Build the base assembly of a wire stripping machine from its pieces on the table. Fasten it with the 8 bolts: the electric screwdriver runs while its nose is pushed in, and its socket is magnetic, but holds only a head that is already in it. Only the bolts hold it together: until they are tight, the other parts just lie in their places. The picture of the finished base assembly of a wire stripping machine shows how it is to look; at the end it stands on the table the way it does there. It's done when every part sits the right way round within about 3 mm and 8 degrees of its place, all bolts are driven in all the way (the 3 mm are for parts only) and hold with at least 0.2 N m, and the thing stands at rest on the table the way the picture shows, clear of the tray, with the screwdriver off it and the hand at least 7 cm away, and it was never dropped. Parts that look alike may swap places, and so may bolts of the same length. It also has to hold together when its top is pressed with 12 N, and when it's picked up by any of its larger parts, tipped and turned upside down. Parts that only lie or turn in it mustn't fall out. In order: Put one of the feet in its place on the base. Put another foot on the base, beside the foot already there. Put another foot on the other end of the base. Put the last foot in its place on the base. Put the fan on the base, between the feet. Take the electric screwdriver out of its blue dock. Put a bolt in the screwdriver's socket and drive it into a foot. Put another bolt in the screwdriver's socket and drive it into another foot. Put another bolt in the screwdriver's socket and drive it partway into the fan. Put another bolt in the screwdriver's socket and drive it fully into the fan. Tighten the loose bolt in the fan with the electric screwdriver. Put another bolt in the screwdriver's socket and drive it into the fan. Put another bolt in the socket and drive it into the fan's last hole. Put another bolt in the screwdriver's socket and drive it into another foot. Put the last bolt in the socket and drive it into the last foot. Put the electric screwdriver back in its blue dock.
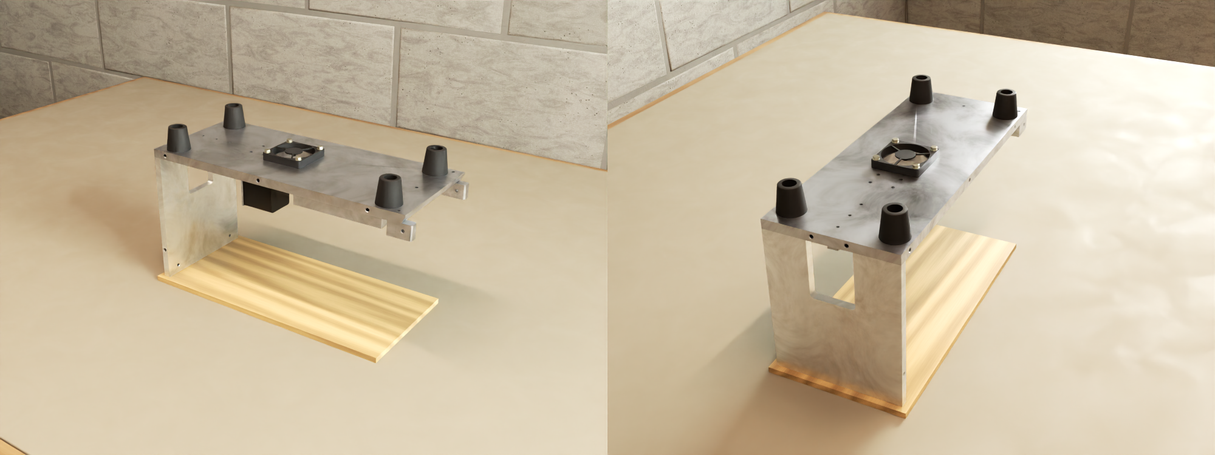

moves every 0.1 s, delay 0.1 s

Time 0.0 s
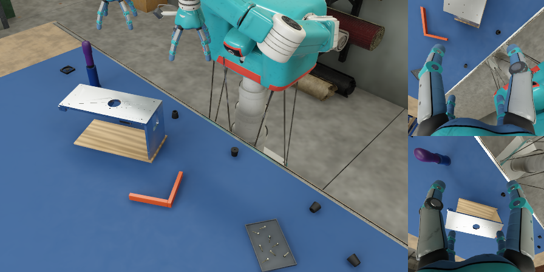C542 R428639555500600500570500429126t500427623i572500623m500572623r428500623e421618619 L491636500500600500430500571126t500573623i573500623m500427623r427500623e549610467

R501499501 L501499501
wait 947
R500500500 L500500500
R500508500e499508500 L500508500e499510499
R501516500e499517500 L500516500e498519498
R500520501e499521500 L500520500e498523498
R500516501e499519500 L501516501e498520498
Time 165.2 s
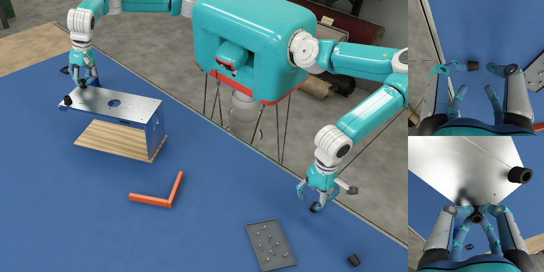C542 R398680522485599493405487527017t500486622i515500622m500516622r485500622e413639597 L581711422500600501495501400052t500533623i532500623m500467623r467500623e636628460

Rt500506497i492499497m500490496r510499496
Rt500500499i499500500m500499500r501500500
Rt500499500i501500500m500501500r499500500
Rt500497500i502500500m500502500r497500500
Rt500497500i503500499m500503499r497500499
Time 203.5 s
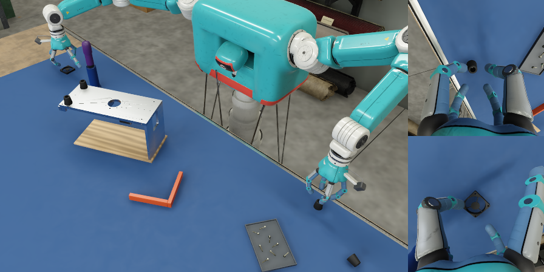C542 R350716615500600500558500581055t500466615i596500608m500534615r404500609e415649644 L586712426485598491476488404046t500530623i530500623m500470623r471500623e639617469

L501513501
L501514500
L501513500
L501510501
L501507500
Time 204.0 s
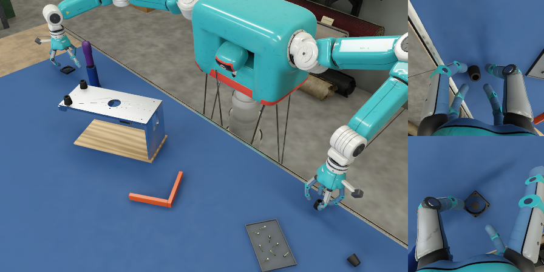C542 R350716615500600500558500581055t500466615i596500608m500534615r404500609e415649644 L587720426485598491476488404046t500530623i530500623m500470623r471500623e639621466

L501504500
L500502500
hold
hold
Lt500496500i496500500m500504500r505500500
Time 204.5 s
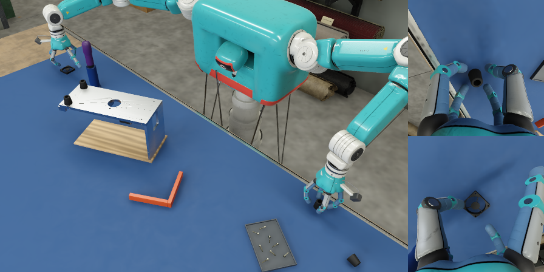C542 R350716615500600500558500581055t500466615i596500608m500534615r404500609e415649644 L587722426485598491476488404046t500530623i530500623m500470623r471500623e638622465

L501498501t500488500i488500500m500512500r512500500
Lt500488500i488500500m500512500r513500500
Lt500488500i487500500m500513500r513500500
Lt500497499i496500498m500504498r505500498
Lt500493497i489500495m500511495r511500495
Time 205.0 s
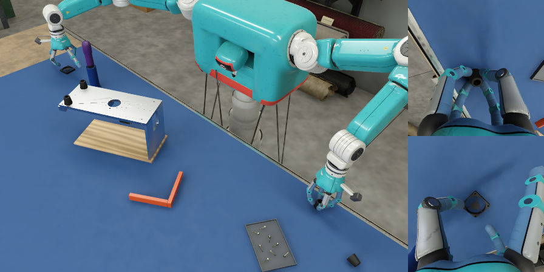C542 R350716615500600500558500581055t500466615i596500608m500534615r404500609e415649644 L587722426485598491476488404021t500517624i517500624m500483624r483500624e638622466

Lt500488493i483500490m500518490r518500489
Lt500485492i480500489m500520489r521500488
hold
Lt500487493
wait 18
L500497500
L500495500
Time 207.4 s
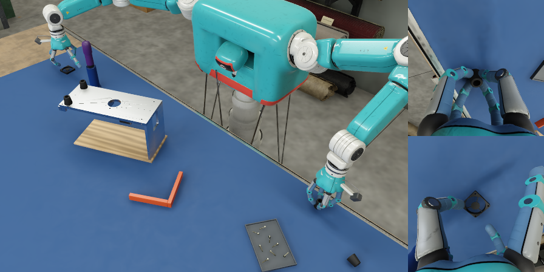C542 R350716615500600500558500581055t500466615i596500608m500534615r404500609e415649644 L587722426485598491476488404018t500515622i516500622m500484622r485500622e638622466

L500491501r519501489
L499486502
L495480504500501500500i481501490r519501489
L489476505500503500500i481501490r519501489
L481473508500504500500i481501490r519501489
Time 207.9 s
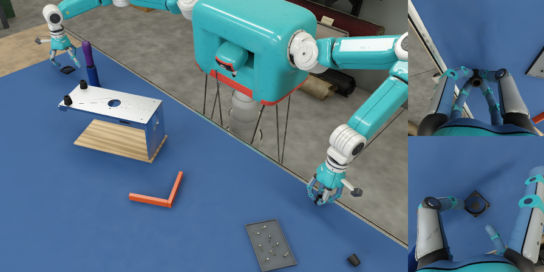C542 R350716615500600500558500581055t500466615i596500608m500534615r404500609e415649643 L585715427485598491475488404018t500515622i516500622m500484622r485500622e639618468

L475472510500505499500i481501490
L469472512500507499500t500486493i481501490
L463473514500509500500i481501490
L460475515500510500500i481501490
L458478515500510499500i481501489r519501489
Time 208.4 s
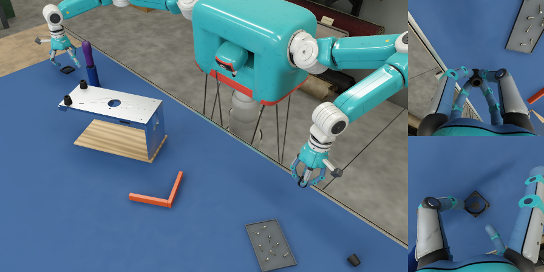C542 R350716615500600500558500581055t500466615i596500608m500534615r404500609e415649644 L568701434485599493463488408017t500515622i515500622m500484622r485500622e637622465

L457480516501511499500i481501489r519501489
L457480516501511500500i481501489r519501489e477529470
L457481517500510500500i481501489r519501489
L456482518500510500500i481501489r519501489
L456484517500510500500i481501489r519501489
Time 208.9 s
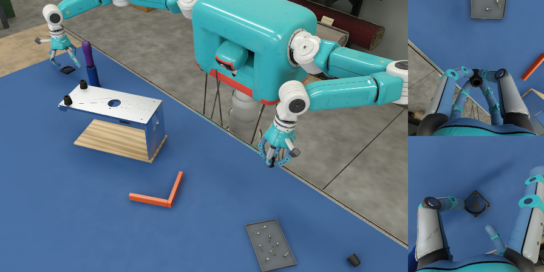C542 R350716615500600500558500581055t500466615i596500608m500534615r404500609e415648643 L545690443485599497445489418017t500515622i515500622m500484622r485500622e622638448

L457484515500511500500i481501489r519501489
L456484516500511500500i481501489r519501489e451512482
Re500500500 L455483516500510500500i481501489r519501489
L455485517500510501500i481501489r519501489e447505490
L455487518501511500500t500486492i481501489r519501489
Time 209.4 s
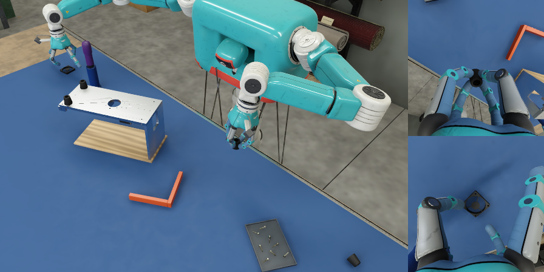C542 R350716615500600500558500581055t500466615i596500608m500534615r404500609e415649643 L520683452485599500429489430017t500515622i515500622m500484622r485500622e594646439

L454483518500511501500i481501489r519501489
L456485518500510501500i481501489r519501489
L455487518500510501500i481501489m499519490r519501489
L454488518500510501500i481501489m499519490r519501489
L455489518500511501500i481501489m499519490r519501489
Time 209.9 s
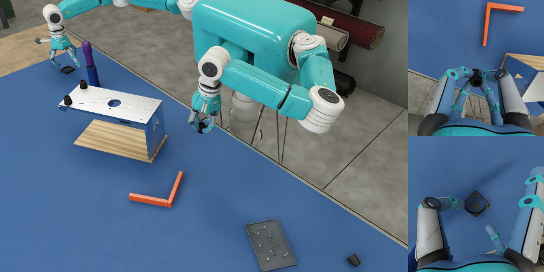C542 R350716615500600500558500581055t500466615i596500608m500534615r404500609e415649644 L494675462485599504416489446017t500515622i515500622m500484622r485500622e566644441

L456489518500511501500i481501490m499519490r519501490
L456491519500510501500i481501490m499519490r519501490
L456493519500510501500i481501490m499518490r519501490
L458496517500509501500i481501489r519501489
L460498515500508502500i481501489r519501489
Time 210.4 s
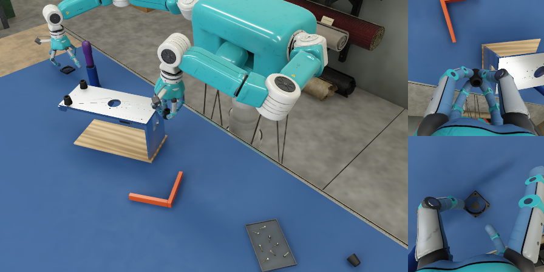C542 R350716615500600500558500581055t500466615i596500608m500534615r404500609e415649644 L469672473486599507407489464017t500515622i515500622m500484622r485500622e542641453

L466500513499507502500i481501489r519501489
L473502511499506501500i481501489m499519489r519501489
L482503507i481501489m499519489r519501489
L489503505500501501500i481501489m499518490r519501490
Li481501489m499518490r519501490
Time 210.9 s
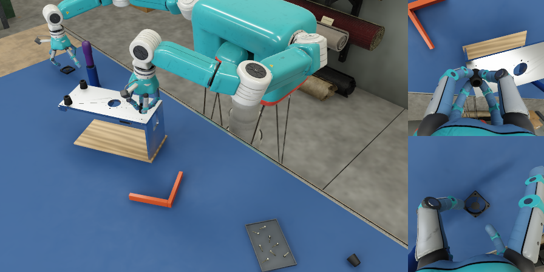C542 R350716615500600500558500581055t500466615i596500608m500534615r404500609e415649644 L454673478485599508404488473017t500515622i515500622m500485622r485500622e530640462

L499499501i481501489m499518490r519501490
Li481501489m499518490r519501489
Li481501489m499518490r519501489
Li481501489m499518490r519501489
Li481501489m499518490r519501489
Li481501489m499518490r519501489
Li481501489m499518490r519501490
Li481501489m499518490r519501490
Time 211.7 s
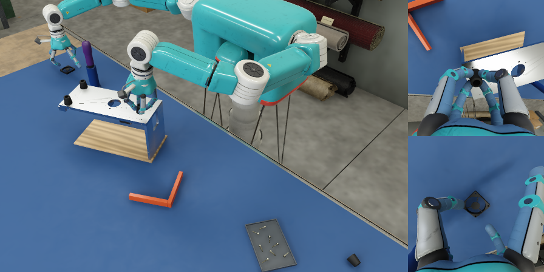C542 R350716615500600500558500581055t500466615i596500608m500534615r404500609e415649644 L453674479484598508404487473017t500515622i515500622m500485622r485500623e530640462

Li481501489m499518490r519501489
Li481501489m499518490r519501489
Li481501489m499518490r519501489
Li481501489m499518490r519501489
Li481501489m499518490r519501490
Li481501489m499518490r519501490
Li481501489m498518490r519501490
Li481501489m498518490r519501489
Li481501489m498518490r519501489
Li481501489m498518490r519501489
Li481501489m498518490r519501490
Li481501489m498518490r519501490
Li481501489m498518490r519501490
Li481501489m498518490r519501489
Li481501489m498518490r519501489
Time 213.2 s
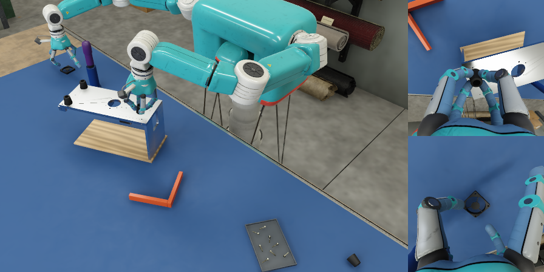C542 R350716615500600500558500581055t500466615i596500608m500534615r404500609e415649644 L453674479484598508404487473017t500515622i515500622m500485622r485500623e530640462

Li481501489m498518490r519501489
Li481501489m498518490r519501490
Li481501489m498518490r519501490
Li481501489m498518490r519501490
Li481501489m498518490r519501489
Li481501489m498518490r519501489
Li481501489m498518490r519502489
Li481502489m498518490r519502490
Li481502489m498518490r519502490
L501500501i481502489m498518490r519502490
L501502501i481502489m498518490r519502489
L501505500i481502489m498518490r519502489
L502507499i481502489m498518490r519502489
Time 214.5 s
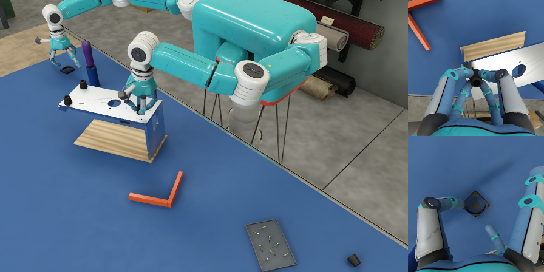C542 R350716615500600500558500581055t500466615i596500608m500534615r404500609e415649644 L453675479484598508404487474017t500515622i515500622m500485622r485500623e530641462

L502509500i481502489m498518490r519502490
L501509501i481502489m498518490r519502490
L500507501i481502489m498518490r519502490
L500504501i481502489m498518490r519502489
L501503501i481502489m498518490r519502489
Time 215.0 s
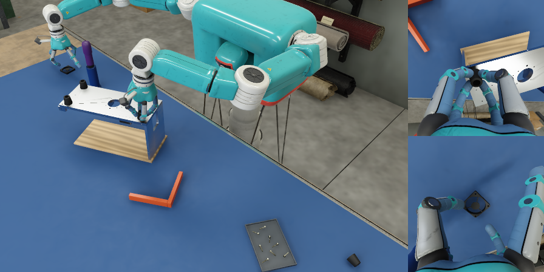C542 R350716615500600500558500581055t500466615i596500608m500534615r404500609e415649644 L453680478484598508404487473017t500515622i515500622m500485622r485500623e531644461

Lt500487493i483502491m498516492r517502491
Lt500494497i492501496m499508496r508501496
Lt500501500i501500500m500499500r499500500
L500499500t500502500i502500500m500498500r498500500
Lt500503500i503500500m500497500r497500500
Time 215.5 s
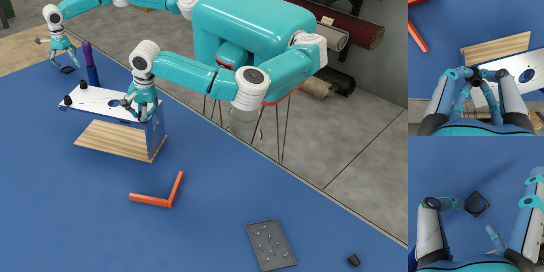C542 R350716615500600500558500581055t500466615i596500608m500534615r404500609e415649644 L453681478484598508404487473021t500517623i517500623m500483623r483500623e531644461

Lt500503500i503500500m500497500r497500500
Lt500509500i509500500m500491500r490500500
Lt500511500i511500500m500490500r489500500
Lm500491500
hold
